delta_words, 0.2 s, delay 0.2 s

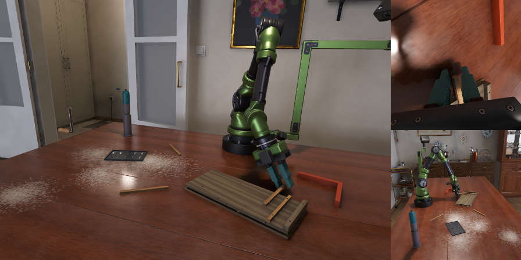R 278 344 642, 41 85 -34, 65 -53 -54, 23. Camera 371, 1 27 96, 100 -3 0

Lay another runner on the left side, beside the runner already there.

R right 1 up 1 near 2 tipaway 15 cw 1 tipleft 18 close 1
